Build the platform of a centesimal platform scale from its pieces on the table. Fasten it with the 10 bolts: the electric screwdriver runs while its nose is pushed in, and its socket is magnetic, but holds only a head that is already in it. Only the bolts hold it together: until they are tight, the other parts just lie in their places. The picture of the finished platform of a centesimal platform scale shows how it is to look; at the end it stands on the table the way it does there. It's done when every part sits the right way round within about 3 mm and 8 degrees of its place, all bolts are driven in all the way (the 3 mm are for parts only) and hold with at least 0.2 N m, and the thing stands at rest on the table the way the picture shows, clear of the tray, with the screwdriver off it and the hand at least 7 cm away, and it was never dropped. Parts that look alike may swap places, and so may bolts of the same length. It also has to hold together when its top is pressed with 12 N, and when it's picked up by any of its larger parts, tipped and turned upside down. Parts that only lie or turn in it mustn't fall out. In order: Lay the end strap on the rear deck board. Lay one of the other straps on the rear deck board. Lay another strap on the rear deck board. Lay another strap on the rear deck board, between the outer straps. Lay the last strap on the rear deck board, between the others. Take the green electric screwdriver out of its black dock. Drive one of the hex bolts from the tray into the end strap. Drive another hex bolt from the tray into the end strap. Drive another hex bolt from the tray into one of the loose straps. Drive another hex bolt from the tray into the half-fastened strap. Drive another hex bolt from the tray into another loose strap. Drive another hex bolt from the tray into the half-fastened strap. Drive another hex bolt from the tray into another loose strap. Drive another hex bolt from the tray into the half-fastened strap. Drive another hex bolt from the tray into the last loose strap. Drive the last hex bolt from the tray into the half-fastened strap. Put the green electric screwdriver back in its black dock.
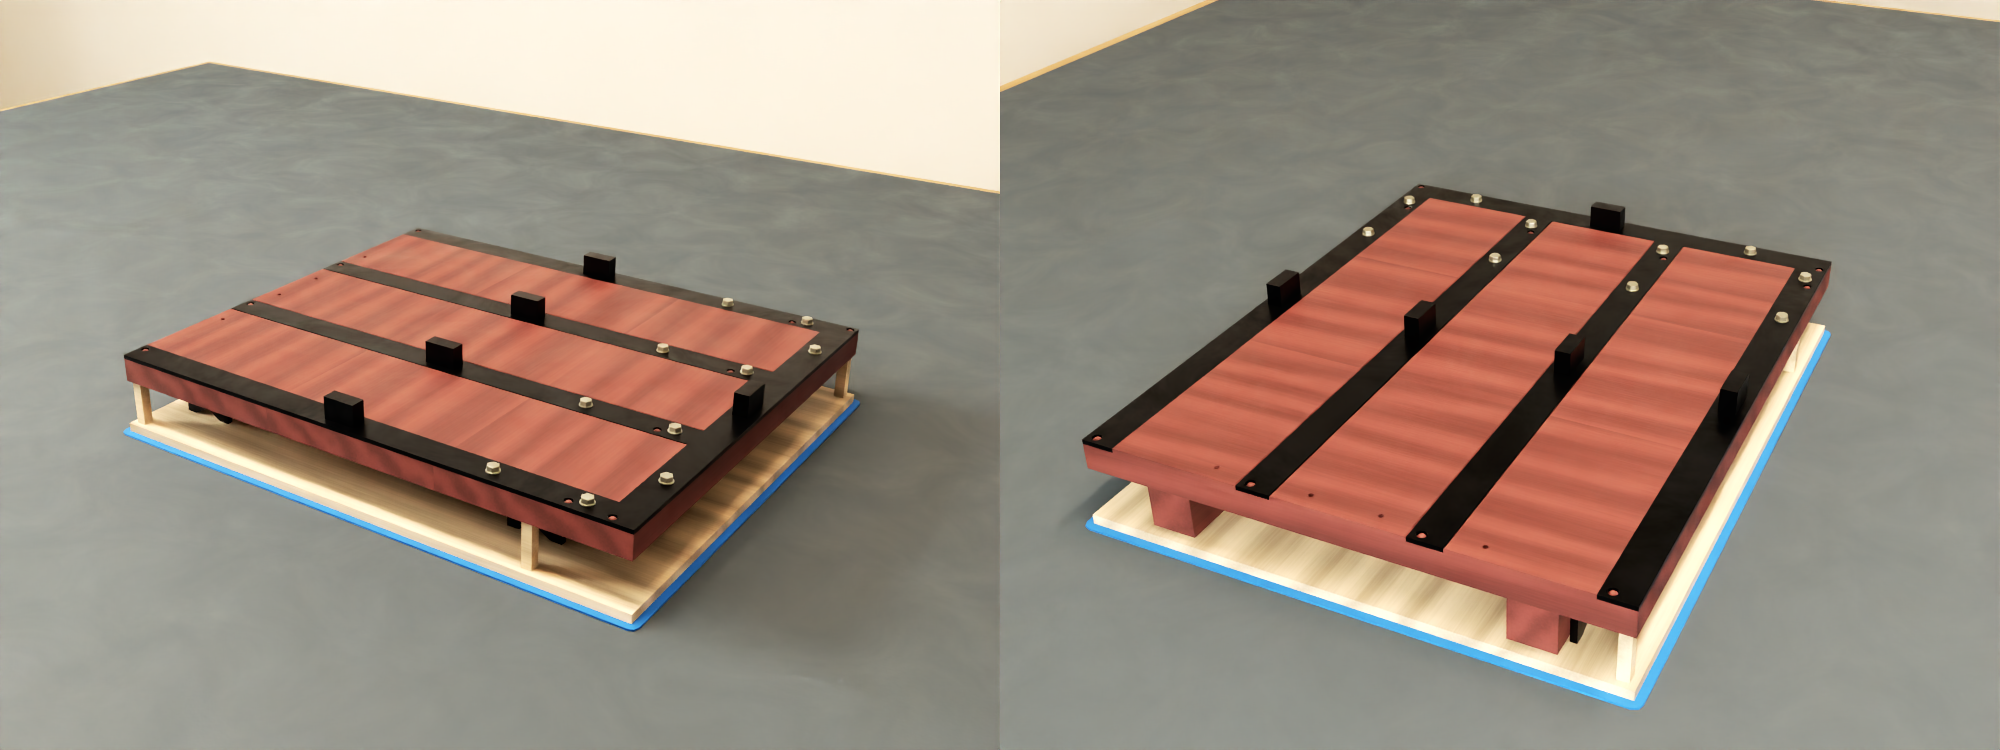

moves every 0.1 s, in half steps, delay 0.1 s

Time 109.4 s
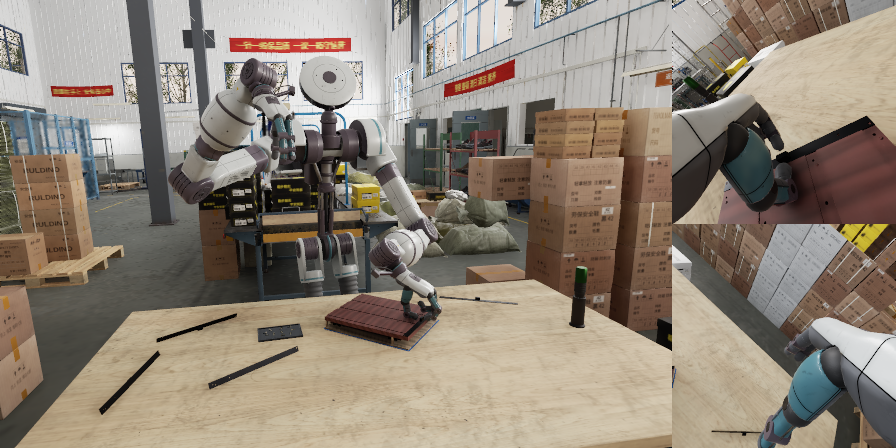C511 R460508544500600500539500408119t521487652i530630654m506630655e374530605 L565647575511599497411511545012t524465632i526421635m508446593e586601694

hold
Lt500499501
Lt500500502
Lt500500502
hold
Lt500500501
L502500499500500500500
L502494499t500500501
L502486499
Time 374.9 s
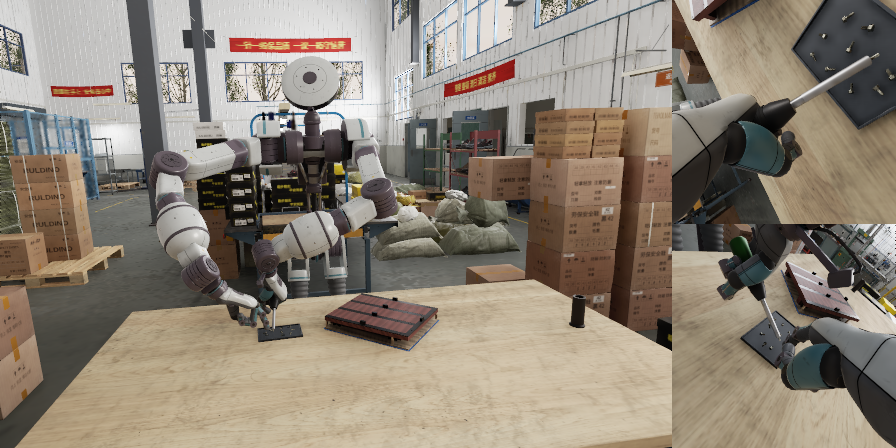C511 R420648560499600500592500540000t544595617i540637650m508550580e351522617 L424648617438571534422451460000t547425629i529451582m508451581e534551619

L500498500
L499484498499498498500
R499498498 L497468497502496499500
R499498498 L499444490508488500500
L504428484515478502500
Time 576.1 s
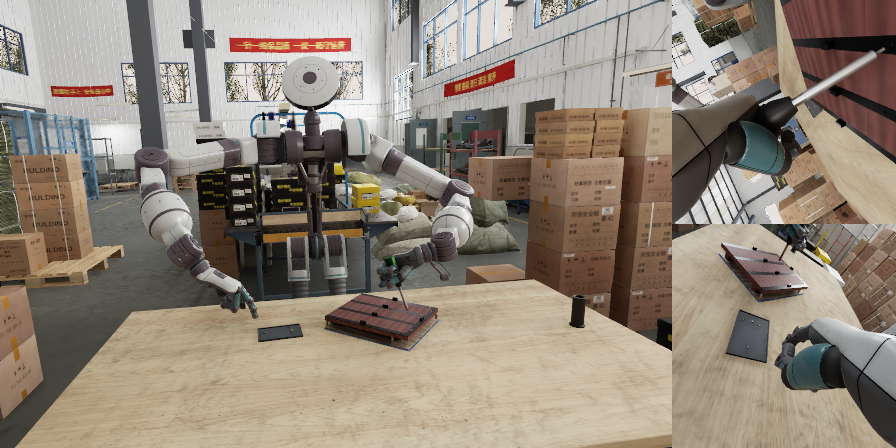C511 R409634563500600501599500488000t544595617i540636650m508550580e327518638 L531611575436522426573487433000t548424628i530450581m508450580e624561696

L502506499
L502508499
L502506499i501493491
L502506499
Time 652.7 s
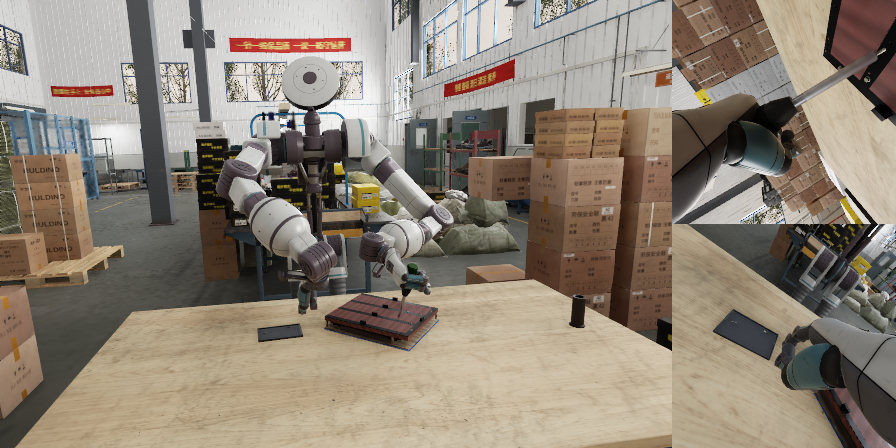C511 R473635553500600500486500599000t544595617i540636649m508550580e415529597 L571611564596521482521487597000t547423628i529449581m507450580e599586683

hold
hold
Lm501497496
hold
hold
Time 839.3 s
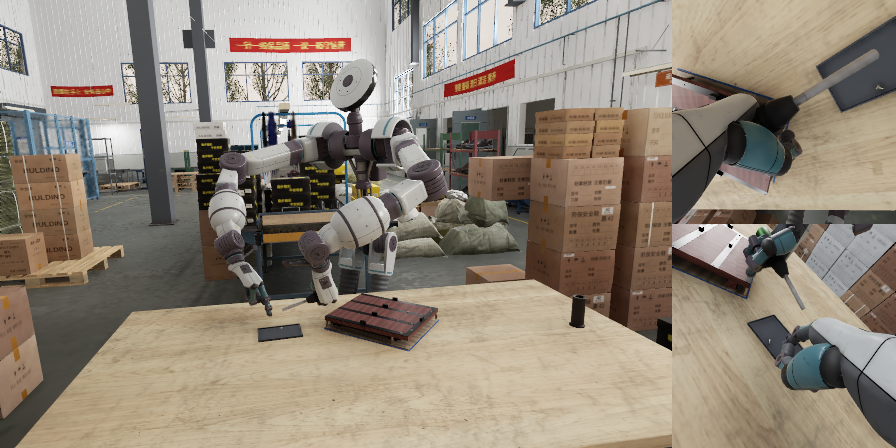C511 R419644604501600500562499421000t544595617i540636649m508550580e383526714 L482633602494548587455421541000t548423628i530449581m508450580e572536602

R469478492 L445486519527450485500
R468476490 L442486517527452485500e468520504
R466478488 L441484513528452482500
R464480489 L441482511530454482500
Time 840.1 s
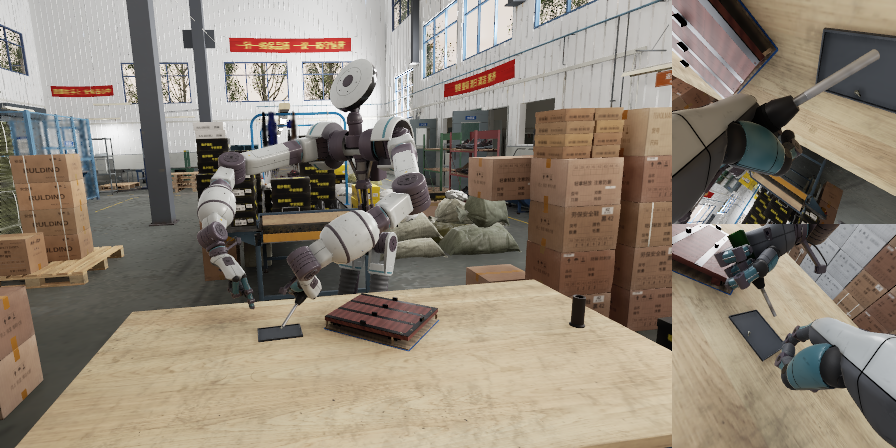C511 R405635600501600500562499421000t544595617i540636649m508550580e382525716 L455625608442519579432435465000t548423628i530449582m507450580e559546605

R460484490 L441474495541460481500
R460486490 L444476490542462481500m500492493
R460488488 L445476486542464481500
R462490487501500502500 L445476486545466482500
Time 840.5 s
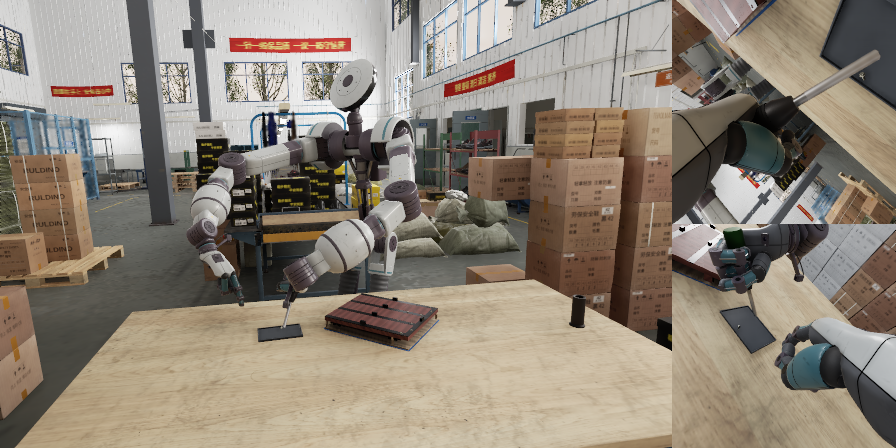C511 R396631597501600500562499421000t544595617i540636649m508550580e382526715 L441619606423508563440461431000t548423628i529449582m507450580e553553608

R462490487 L447476481546468486500i501493491m501493492
R462492489 L455482477545472488500
R467496492 L463490477537478490500
R475496492 L475500482529484492500
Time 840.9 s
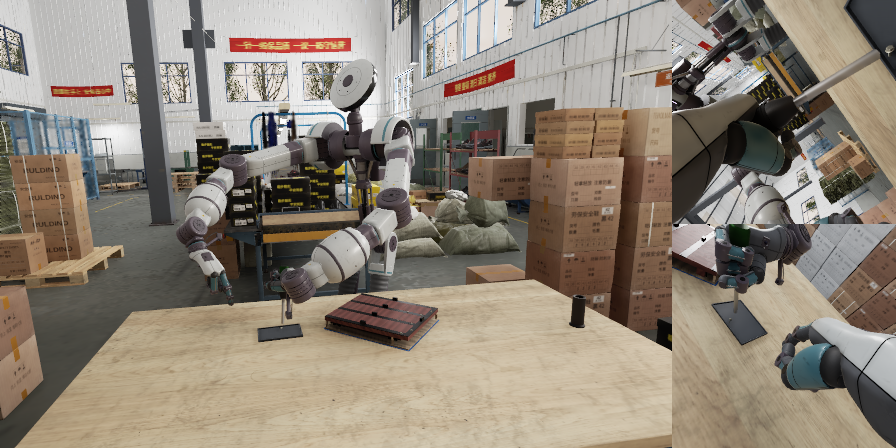C511 R388630595500600500562500421000t544595617i540636649m508550580e384527713 L430614601411500545455494411000t548423628i529449582m508450581e545560613

R486496495 L487510489
R495498497 L495516497504496499500
L501512502
hold
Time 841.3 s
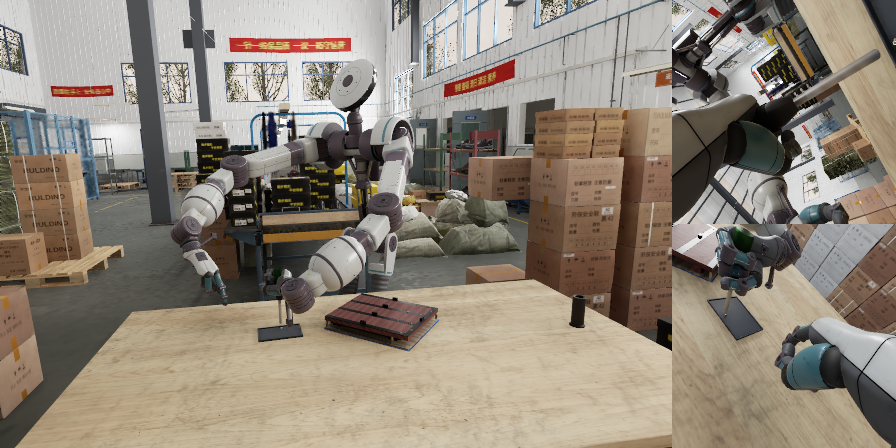C511 R384629594500600500562500421000t544595617i540636649m508550580e385528712 L426616598408497539461507408000t548423628i529449582m508450581e540564616

L500498500i502493491
L500498500499500498500
hold
L500500500
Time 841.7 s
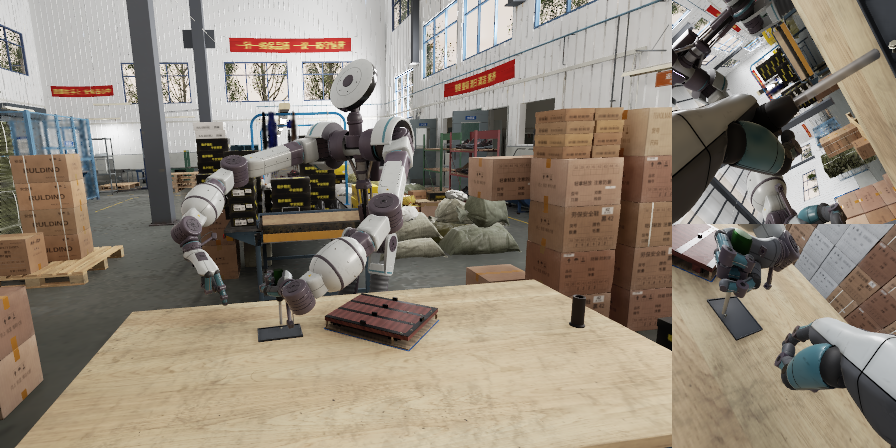C511 R384629593500600500562500421000t544595617i540636649m508550580e385528712 L426616598408497538462507408000t548423628i530449582m508450581e540564616

Lm500493492
L500498500499500498500
Li501493491
hold
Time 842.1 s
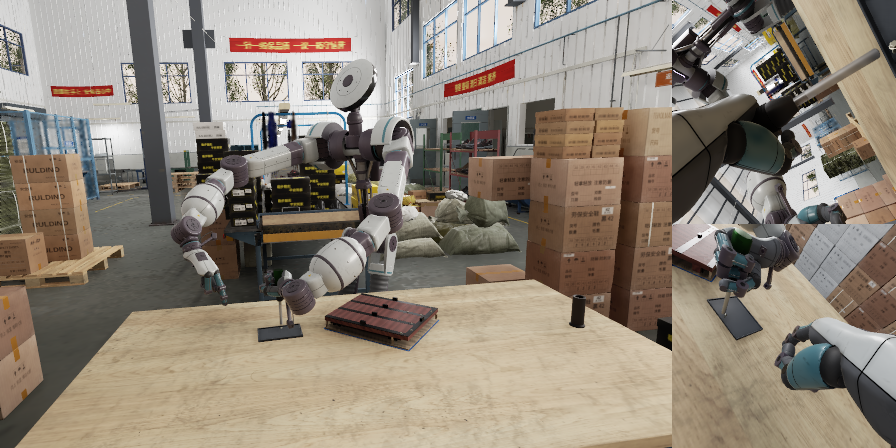C511 R384629593500600500562500421000t544595617i540636649m508550580e385528712 L426616599408497538462507408000t548423628i530449582m508450581e540564616

hold
Lm499493492
hold
Li500493491
L500498500
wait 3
Lm501492493
hold
hold
Li502494490
Lm500493492
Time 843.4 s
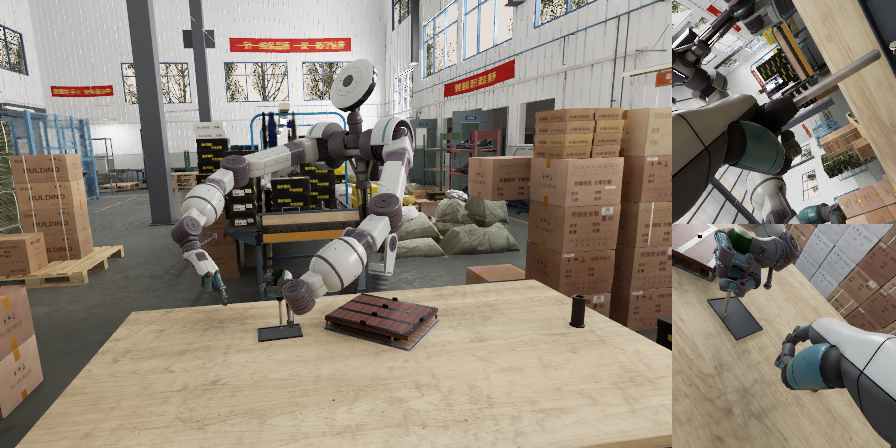C511 R384629593500600500562500421000t544595617i540636649m508550580e385528712 L426616599408497538462507408000t548423628i529449582m508450581e540564616

hold
hold
hold
hold
Li501493491
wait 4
L501504504
L502508506i500493491e499498498
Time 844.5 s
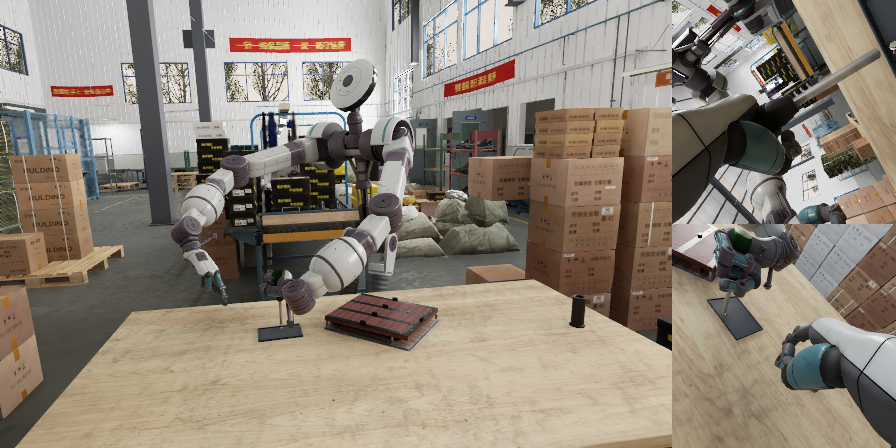C511 R384629593500600500562500421000t544595617i540636649m508550580e385528712 L426616599408497538462507408000t548423628i530450581m508450581e540564616

L502510506
L500508500
L499508498
L499504496
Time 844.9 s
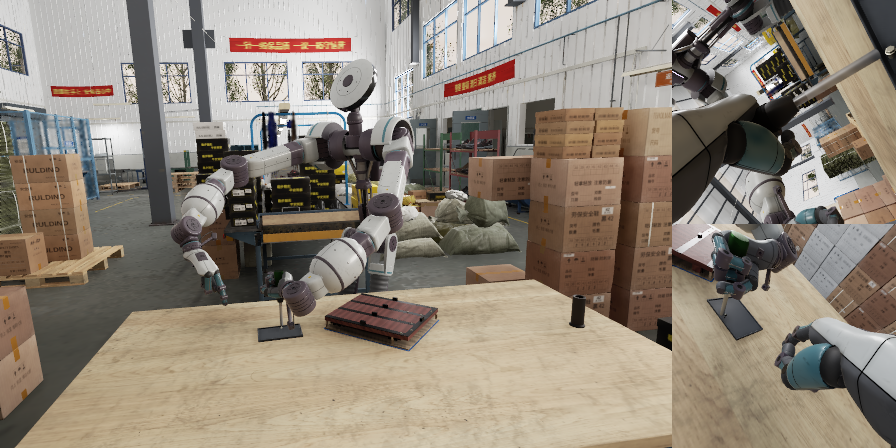C511 R384629593500600500562500421000t544595617i540636649m508550580e385528712 L426618599408497538462507408000t548423628i529449582m508450581e539564617

L499502496m500493492
L499504496499500498500i501493491
L499504496
L498500494
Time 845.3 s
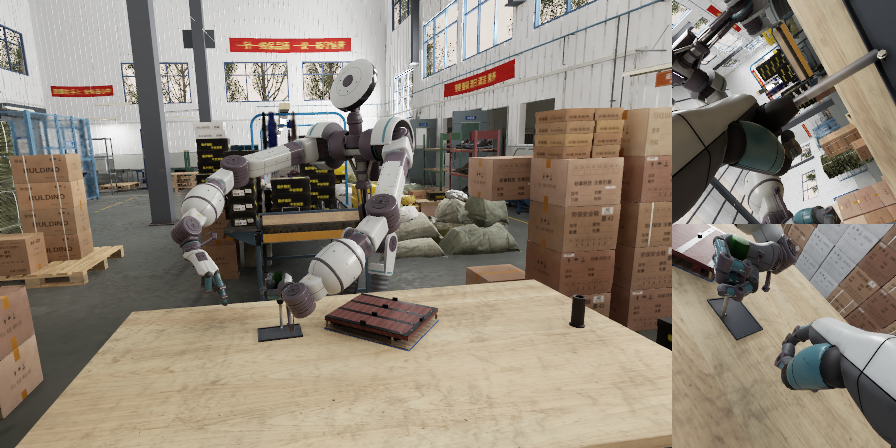C511 R384629593500600500562500421000t544595617i540636649m508550580e385528712 L426619599408497538462508408000t548423628i529449582m507450581e537565617

L499498496
L499498496
L499500496
L498500494i502493491
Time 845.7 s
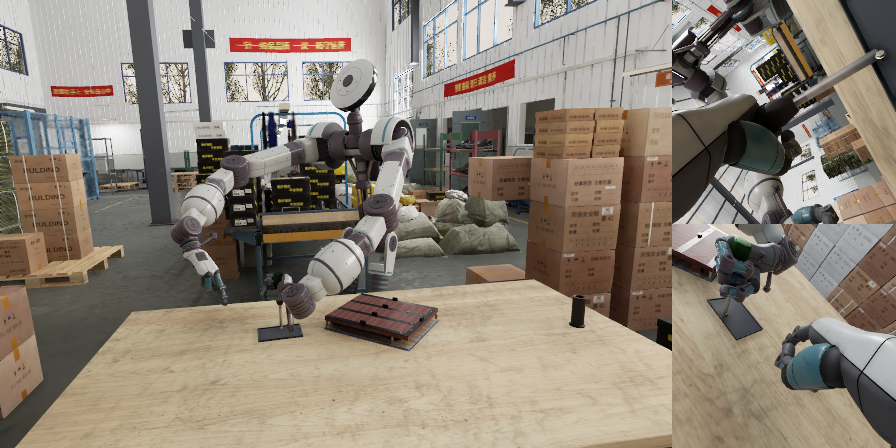C511 R384629594500600500562500421000t544595617i540636649m508550580e385528712 L426619598408497538462508408000t548423628i529449582m507450581e536565618

L498500494
L500500494
L501498496
L499496496
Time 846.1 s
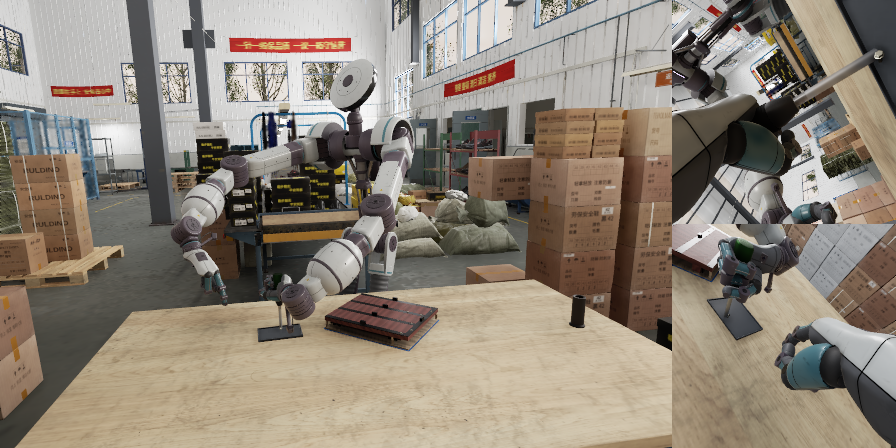C511 R384629593500600500562500421000t544595617i540636649m508550580e385528712 L426620596408498538462508408000t548423628i530449582m508450581e533565619

L499492498
L501488502
L501484502
L502480499i501493491
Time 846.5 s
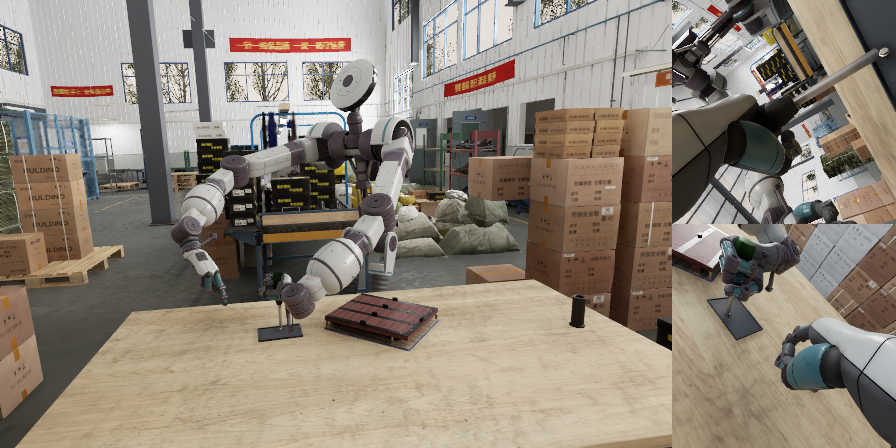C511 R384629593500600500562500421000t544595617i540636649m508550580e385528712 L426618596408497538462508408000t548423628i530449582m508450581e534564618

L502484499
hold
hold
hold
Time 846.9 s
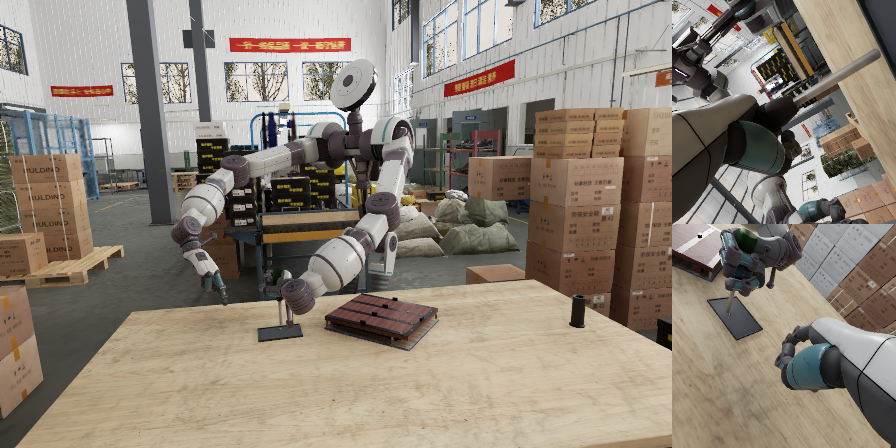C511 R385629593500600500562500421000t544595617i540636649m508550580e385528712 L426615596408498538462508408000t548423628i530449582m508450581e538563616

hold
Li500493490
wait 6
Li501493491
hold
hold
hold
hold
Li502493490
hold
Lm501493492
hold
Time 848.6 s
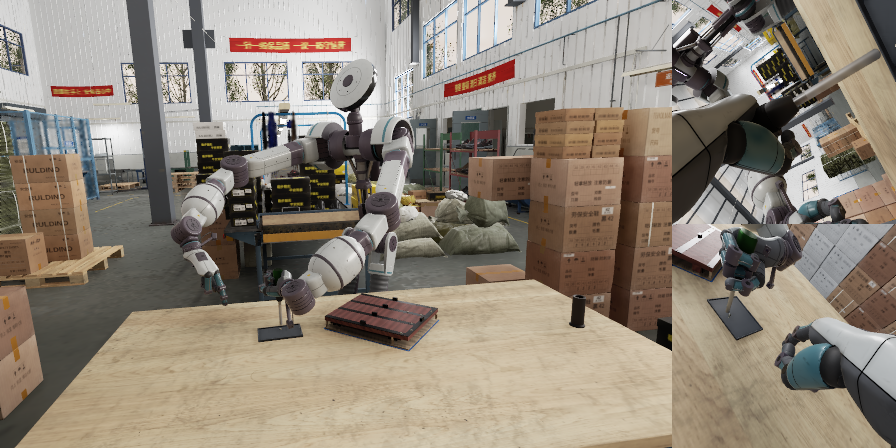C511 R384629593500600500562500421000t544595617i540636649m508550580e385528712 L426615596408497538462508408000t548423628i530450581m508450581e537563616

hold
hold
Lm500493492
Li501493491
hold
hold
hold
Li500493491
hold
Lm499493492
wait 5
Li501493491m501493492
hold
hold
hold
Li502493491
hold
hold
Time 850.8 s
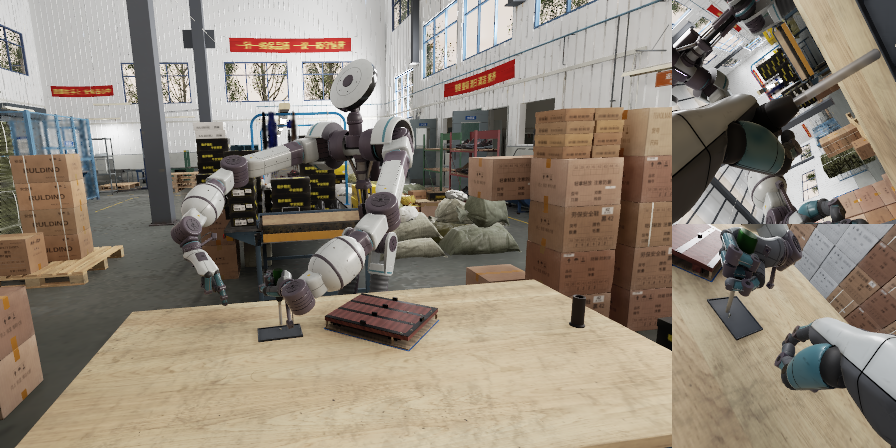C511 R384629593500600500562500421000t544595617i540636649m508550580e385528712 L426615596408497538462508408000t548423628i530449582m508450581e537563616

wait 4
Li501493491
Lm500492493
hold
hold
Li500493490
hold
Lm499493492
L500492500
L500480500
L497460505m500493492
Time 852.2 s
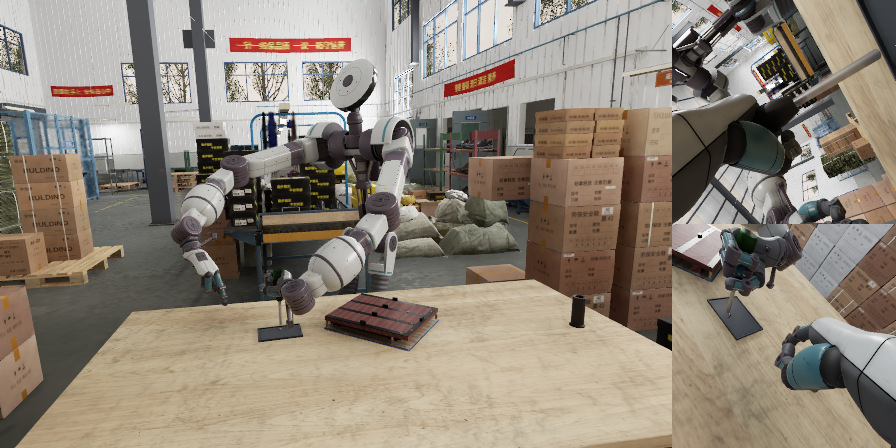C511 R384629594500600500562500421000t544595617i540636649m508550580e385528712 L426615596408498538462508408000t548423628i529449582m507450581e538563616

L495442512
R501500502 L491436529
L484444556i501493490e554476478
L475466579
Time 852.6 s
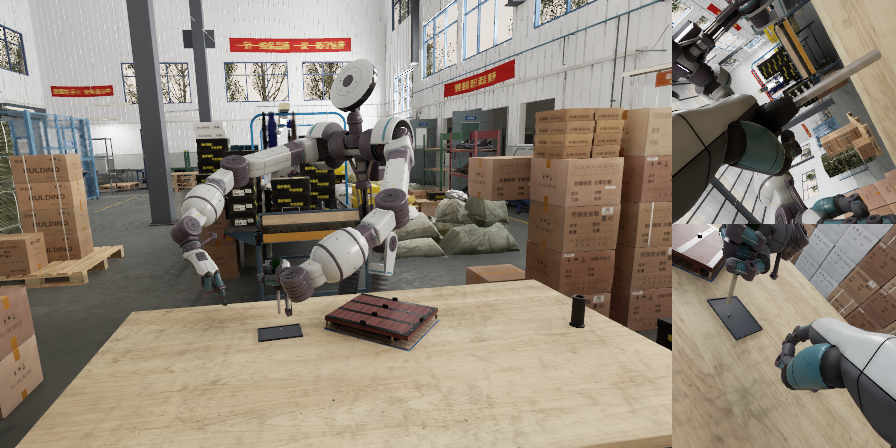C511 R384629593500600500562500421000t544595617i540636649m508550580e385528712 L425605599408498538462508408000t548423628i529449582m507450581e547559612

L467492589m501493492
L466512585i502493491
L470518574501500498500
L479514555
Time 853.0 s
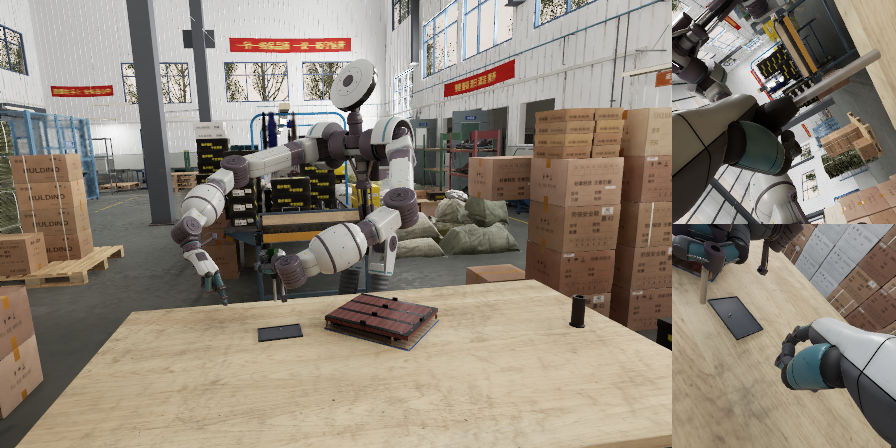C511 R384629594500600500562500421000t544595617i540636649m508550580e385529712 L419602616408498538462508408000t548423628i530449582m508450581e553560611

L487512538
L493508522e496498499
L499502511
hold
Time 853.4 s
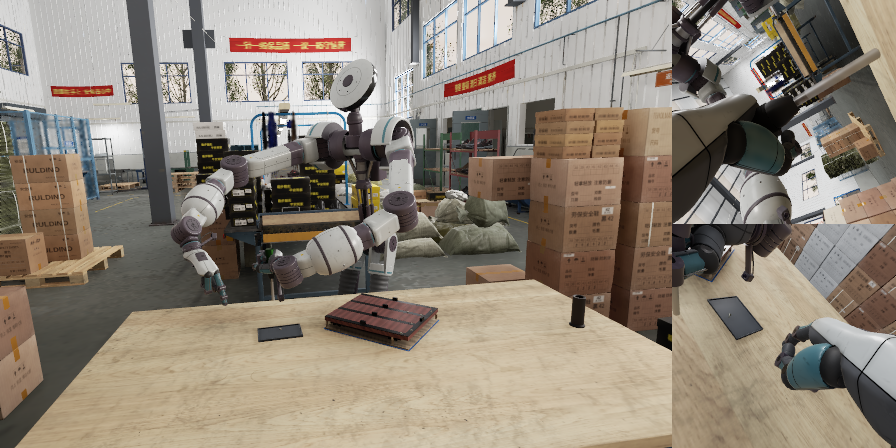C511 R384629594500600500562500421000t544595617i540636649m508550580e385528712 L415604625407498538462508408000t548423628i530449581m508450581e552562613

L500500500499502496500
hold
hold
Li501493491
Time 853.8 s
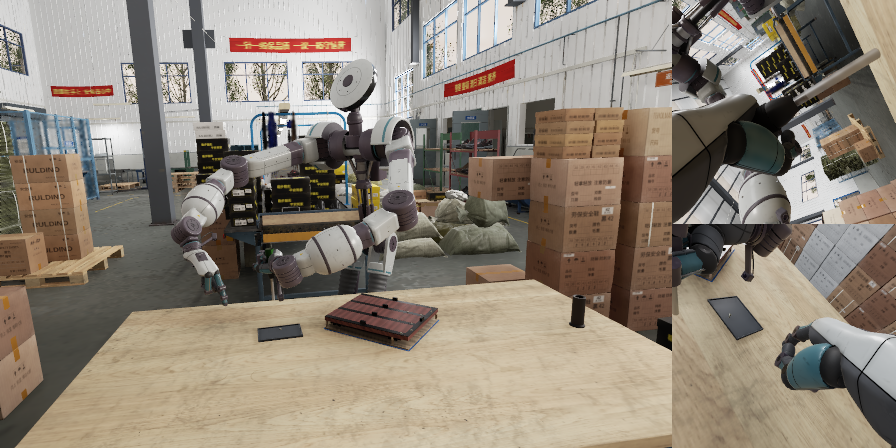C511 R384629594500600500562500421000t544595617i540636649m508550580e385528712 L415604625408499539461508408000t548423628i530449581m508450581e552561612

Lm500492493
B500498503
B501495506
Li500493491 B501493509
Lm499493492 B501491511
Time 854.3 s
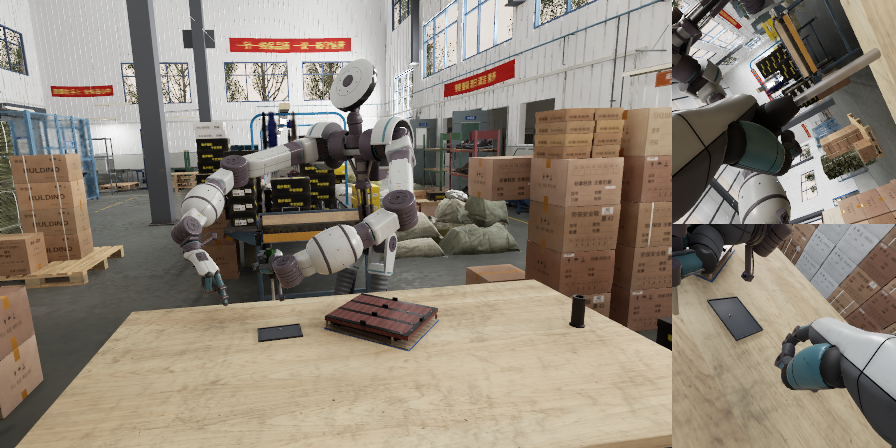C511 R385629593500600500562500422000t544595617i540636649m508550580e385528711 L416604625407499538462508408000t548423628i530449582m508450581e552561613

B502488513
B502486516
B502484519
B503482521
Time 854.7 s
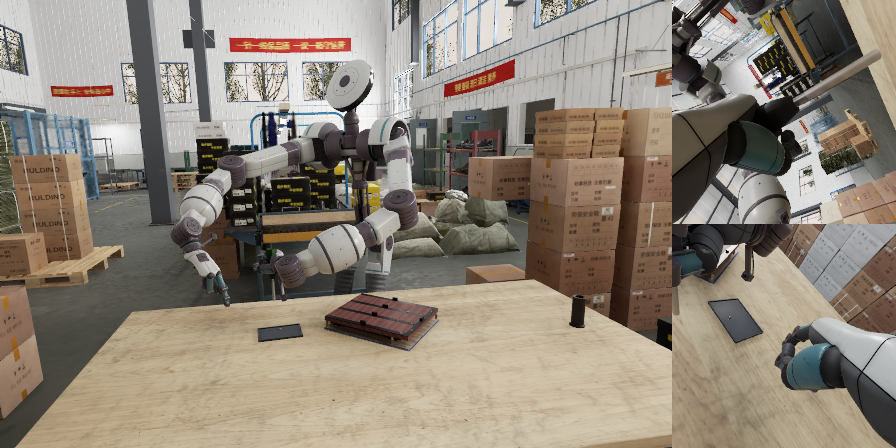C511 R387629590500600500565500424000t544595617i540636649m508550580e382528708 L416604623406499534466508406000t548423628i529449582m507450581e553561616

B503480524
Li501493490m501493492 B503478526
B504476529
B504474531
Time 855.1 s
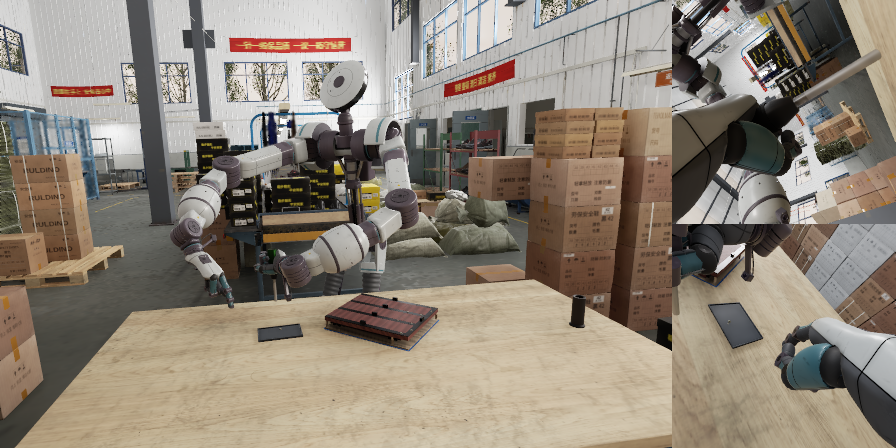C511 R391629585500600500570500429000t544595617i540636649m508550580e378528702 L418604620404499528472508404000t548423628i529449582m507450581e555561623

Li502493490 B504472533
B505471535
B505469537
B505467538
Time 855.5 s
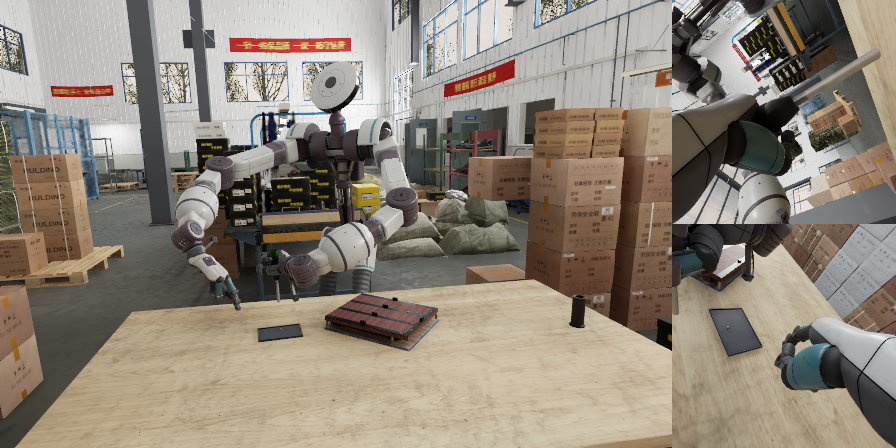C511 R397629578500600500577500436000t544595617i540636649m508550580e373529694 L420604616402499518482508402000t548423628i530449581m508450581e557561631

B506466540
B506465542
Lm500492493 B506464543
Li501493491 B506463544
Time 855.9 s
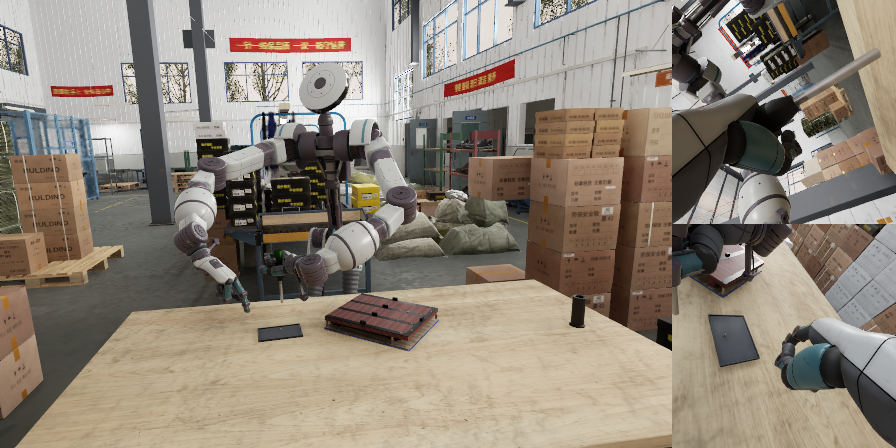C511 R405629571500600500584500446000t544595617i540636649m508550580e367528683 L424604611400499507493508401000t548423628i530450581m508450581e557561642

B507462546
B507461547
B507460547
L500500500500500500500 B507459548
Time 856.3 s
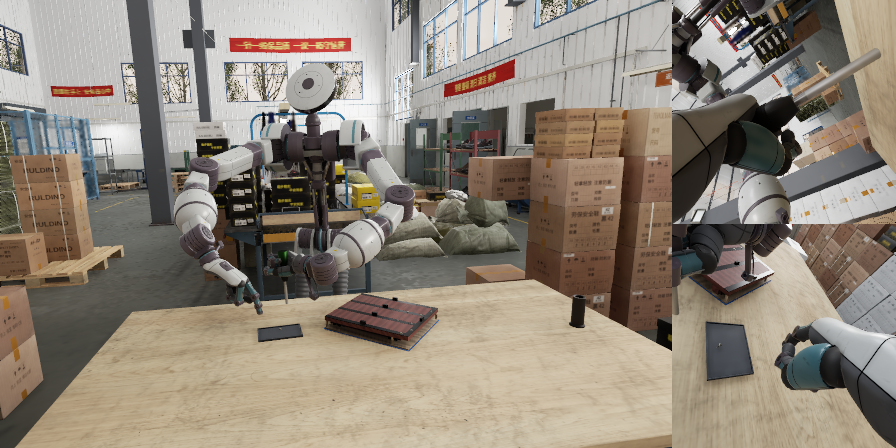C511 R415629563500600500590500457000t544595617i540636649m508550580e363528669 L429604606400499493507508401000t548423628i530449581m508450581e557561655

B507459549
B507459549
B507459549
B508459549
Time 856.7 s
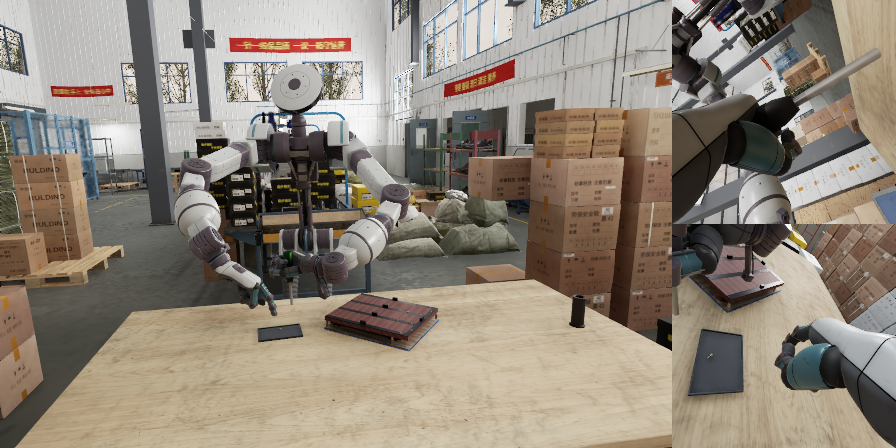C511 R427629557500600500596500471000t544595617i540636649m508550580e360528655 L434604601402498479521508403000t548423628i530449581m508450581e554561668

Li500493491 B508459549
B507459549
Lm500493492 B507459549
B507459548
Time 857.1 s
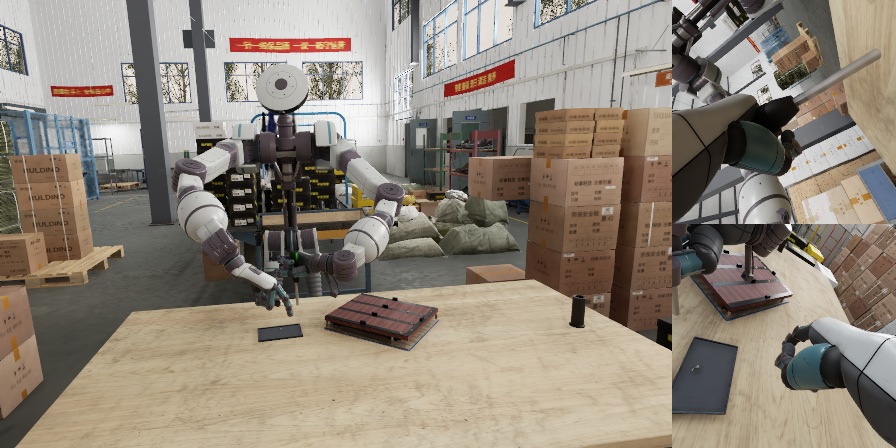C511 R440629553500600500599500485000t544595617i540636649m508550580e360528639 L441604597406498465535508407000t548423628i529449582m508450581e549561681

B507460547
Li501493491 B507461547
B507462546
B506463544
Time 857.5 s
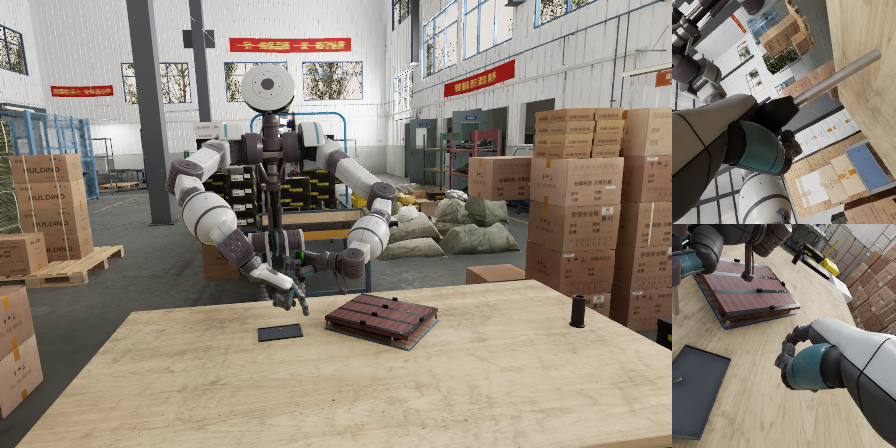C511 R453629550500600500600500499000t544595617i540636649m508550580e361528625 L447604594412498452547508412000t548423628i529449582m508450581e543561692

B506464543
B506465542
B506467540
B505468538
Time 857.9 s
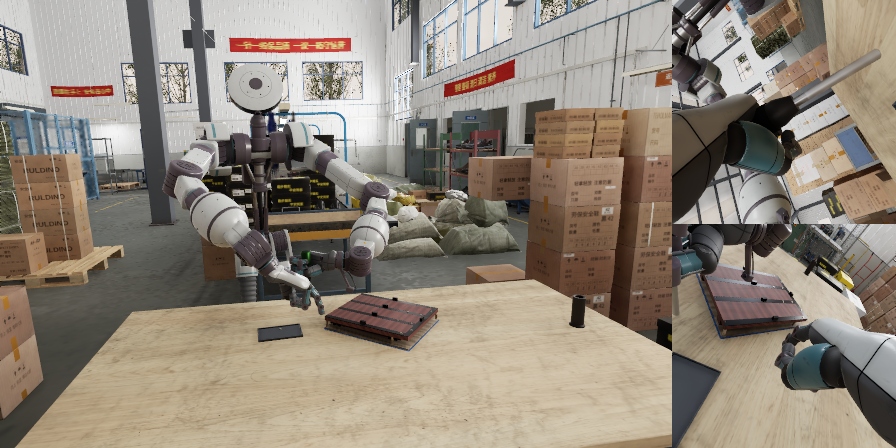C511 R465629550500600500599500512000t544595617i540636649m508550580e365528612 L454604593419498441558508419000t548423628i529449581m508450581e536561702

Li502493491 B505469536
B504471535
B504473533
B504474531
